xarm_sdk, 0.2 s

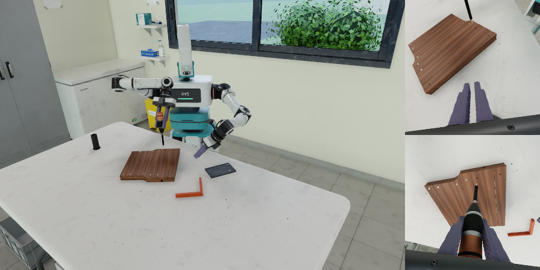R 437 -98 201, 53 -12 -84, 23 97 0, 36. L 565 134 89, -18 -64 -75, -88 44 -16, 10. Base. Camera 1914 384 875, -89 -14 -44, -14 99 -4
right.set_servo_cartesian([437.0, -98.2, 201.5, 179.8, 33.1, 166.7])
right.set_gripper_position(240)
left.set_servo_cartesian([565.1, 133.9, 88.9, -167.8, -39.7, -124.2])
left.set_gripper_position(68)
base.move(0.0, 0.0, 0.0)

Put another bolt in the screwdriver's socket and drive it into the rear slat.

right.set_servo_cartesian([431.0, -98.1, 190.5, 180.1, 33.0, 165.0])
right.set_gripper_position(0)
left.set_servo_cartesian([572.0, 189.1, 83.4, -170.5, -27.0, -126.2])
